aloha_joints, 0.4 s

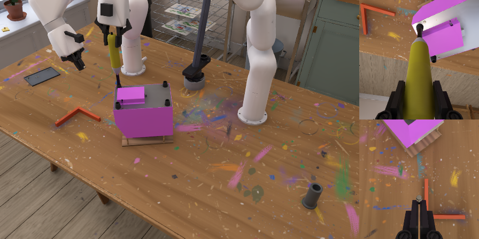R joints -43 -20 29 135 42 78 -121, 425 -277 243, 0 54 -84, 100 0 0, 2. L joints 59 10 -1 81 -15 84 -106, 404 -96 393, 28 6 -96, -26 97 -1, 33. Camera 1132 648 928, -63 -41 -66, -55 84 1
[1.025, 0.167, -0.020, 1.412, -0.266, 1.462, -1.858, 0.37, -0.744, -0.347, 0.500, 2.358, 0.730, 1.353, -2.116, 0.02]

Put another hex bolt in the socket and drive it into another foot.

[1.022, 0.201, -0.014, 1.294, -0.262, 1.550, -1.879, 0.00, -0.744, -0.347, 0.500, 2.358, 0.730, 1.353, -2.116, 0.00]
